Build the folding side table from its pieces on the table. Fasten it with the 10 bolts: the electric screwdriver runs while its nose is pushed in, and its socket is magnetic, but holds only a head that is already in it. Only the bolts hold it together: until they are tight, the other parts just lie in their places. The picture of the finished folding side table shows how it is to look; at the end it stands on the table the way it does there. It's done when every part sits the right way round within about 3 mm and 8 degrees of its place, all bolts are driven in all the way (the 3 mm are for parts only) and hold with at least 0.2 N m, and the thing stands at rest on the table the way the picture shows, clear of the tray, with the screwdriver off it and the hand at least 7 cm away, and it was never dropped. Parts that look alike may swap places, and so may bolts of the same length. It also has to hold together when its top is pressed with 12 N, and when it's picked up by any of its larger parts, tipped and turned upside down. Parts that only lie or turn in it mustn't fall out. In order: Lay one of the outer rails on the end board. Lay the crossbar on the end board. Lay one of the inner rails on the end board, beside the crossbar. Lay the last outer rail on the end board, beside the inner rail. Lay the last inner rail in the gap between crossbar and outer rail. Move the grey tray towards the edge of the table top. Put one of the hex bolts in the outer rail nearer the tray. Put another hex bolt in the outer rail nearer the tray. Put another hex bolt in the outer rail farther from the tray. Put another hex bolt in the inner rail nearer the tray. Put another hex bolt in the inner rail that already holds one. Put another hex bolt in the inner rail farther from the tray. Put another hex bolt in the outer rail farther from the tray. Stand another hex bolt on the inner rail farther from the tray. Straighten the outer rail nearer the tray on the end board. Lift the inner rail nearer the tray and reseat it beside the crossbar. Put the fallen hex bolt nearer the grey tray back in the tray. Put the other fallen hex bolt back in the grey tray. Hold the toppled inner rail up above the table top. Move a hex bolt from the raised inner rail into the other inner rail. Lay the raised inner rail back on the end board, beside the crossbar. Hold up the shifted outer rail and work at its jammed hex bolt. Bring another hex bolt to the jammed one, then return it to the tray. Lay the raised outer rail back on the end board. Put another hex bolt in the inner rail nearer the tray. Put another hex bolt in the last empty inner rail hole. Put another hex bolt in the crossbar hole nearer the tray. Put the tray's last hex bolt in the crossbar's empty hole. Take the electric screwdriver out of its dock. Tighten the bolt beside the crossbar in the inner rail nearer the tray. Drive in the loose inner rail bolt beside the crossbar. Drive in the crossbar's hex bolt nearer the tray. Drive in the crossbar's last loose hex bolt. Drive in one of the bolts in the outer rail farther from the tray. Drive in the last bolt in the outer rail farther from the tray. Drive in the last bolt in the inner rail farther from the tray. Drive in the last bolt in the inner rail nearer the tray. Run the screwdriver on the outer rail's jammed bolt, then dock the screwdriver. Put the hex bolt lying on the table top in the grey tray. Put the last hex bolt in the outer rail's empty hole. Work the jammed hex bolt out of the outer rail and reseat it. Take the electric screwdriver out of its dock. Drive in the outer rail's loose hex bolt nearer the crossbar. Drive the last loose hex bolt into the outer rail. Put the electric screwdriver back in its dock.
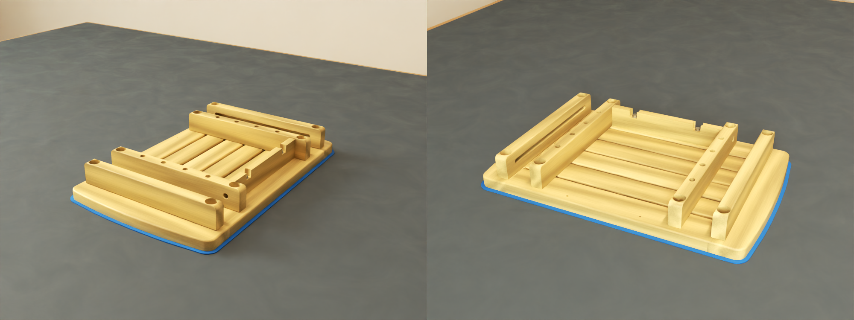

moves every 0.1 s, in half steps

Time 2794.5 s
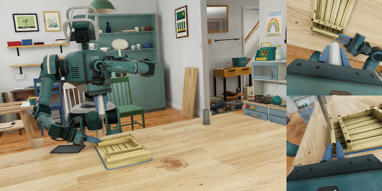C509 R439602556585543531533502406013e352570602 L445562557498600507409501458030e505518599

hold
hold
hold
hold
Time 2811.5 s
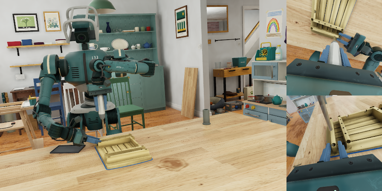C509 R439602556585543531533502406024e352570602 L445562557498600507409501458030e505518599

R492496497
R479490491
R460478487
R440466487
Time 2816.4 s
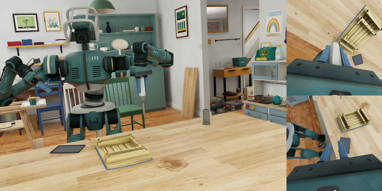C509 R379537574570571508520492402024e298545609 L499545567495600505429501429030e534509628

L598504519500482500500
L599508518500482500500
L601514516501482498500
L596518515501482498500e517500543
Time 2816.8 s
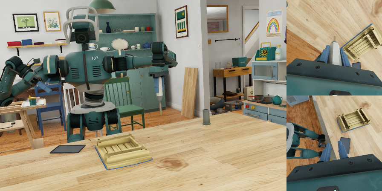C509 R379537574569571508520492402024e298545609 L520548571495600505440501420030e539511639

L585518514500484500500
L560518510500488500500
L538518506500492500500
L519510502
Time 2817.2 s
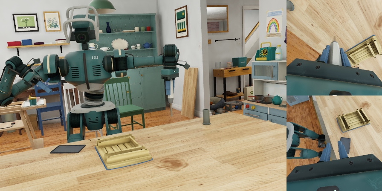C509 R379537574569571508520492402024e298544610 L532552573494600505446501416030e541511645

hold
hold
hold
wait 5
B500501501
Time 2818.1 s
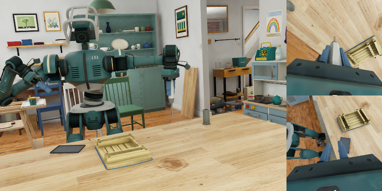C509 R379537574569571508520492402024e298544610 L532552573494600505446501416030e541511645

B499505505
B498511511
B497518518
B497524524
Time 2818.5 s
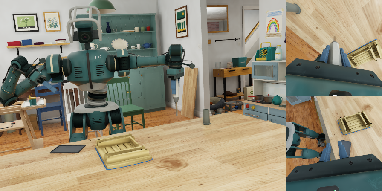C509 R388537574569571511523492403024e304544608 L541552580494600504450501414030e546511650

B496529528
B495532531
B494534533
B494534535
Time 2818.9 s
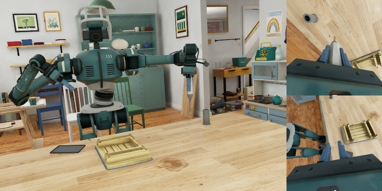C509 R411537577568571518533492406024e323544602 L563552597493600504458501409030e561511667

B494534534
B495532532
B496528528
B496523523
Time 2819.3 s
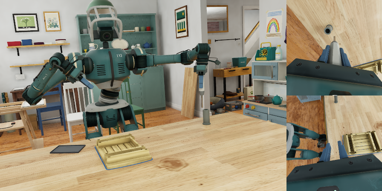C509 R433537582566572524541492409024e344544598 L582552616493600503467500406030e574511686

B497518518
B498512512
hold
L498498499501500498500
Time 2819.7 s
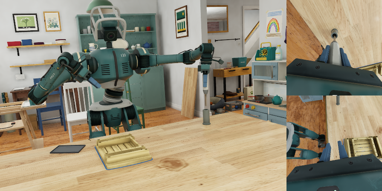C509 R440537584565572526544492410024e352544598 L588552622493600503469500405030e578511694

L497496500
hold
hold
hold
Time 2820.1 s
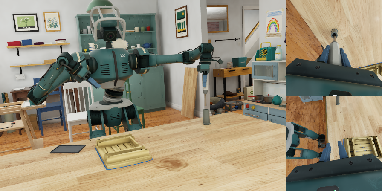C509 R439537583565571525544492410024e351544598 L588552622493600503469501405030e578511693

hold
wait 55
L500502500
L499512502
L500526503
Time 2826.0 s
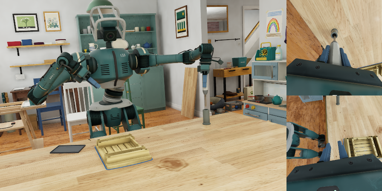C509 R439537583565571526544492410024e352544598 L588553622493600503469501405030e578512694

L502542504
L503554502
L500560503
L499562502
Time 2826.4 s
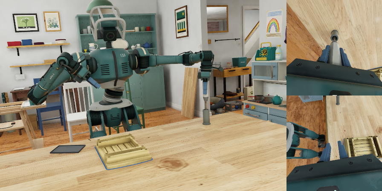C509 R439537583565571526544492410024e352544598 L588565623493600503469501405030e578514695

L499560502
L500550500499500502500
L499534502
L499520502
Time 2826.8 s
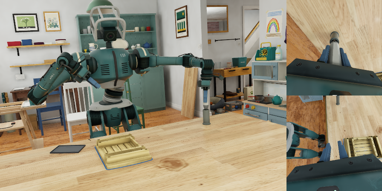C509 R439537583565571526544492410024e352544598 L588576623493600503469500405030e578517695

L500512500
L500508500
L500504500
L500502500
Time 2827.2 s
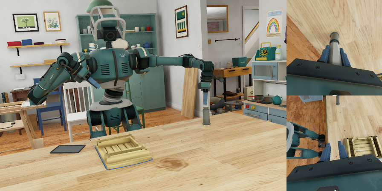C509 R439537583565571526544492410024e352544598 L588578623493600503469500405030e578518695

hold
hold
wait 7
L498500499500500500522
hold
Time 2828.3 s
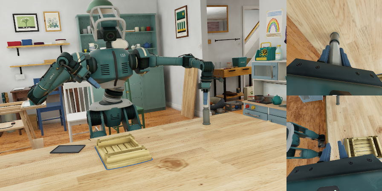C509 R439537584565571526544492410024e352544598 L588578623493600503469501405033e578518695

hold
hold
hold
hold
L502492501
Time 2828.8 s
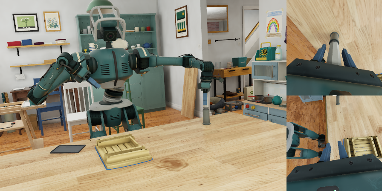C509 R439537584565571526544492410024e352544598 L588578623493600503469501405052e578518695

L502474501
L500448500
L497422500
L496408502
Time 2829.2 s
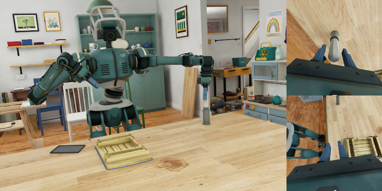C509 R439537584565571526544492410024e352544598 L588568623493600503469500405052e578516696

L494402501e501472496
Re500500500 L474414498499500502500
L439434491497500508500e501484496
L412454491495500514500
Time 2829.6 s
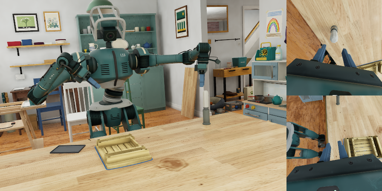C509 R439537584565571526544492410024e351544598 L581550622491600501469499405052e578512695

L398464488491498521500
L393476489489498527500
L392480486487498530500
L390482487487498530500
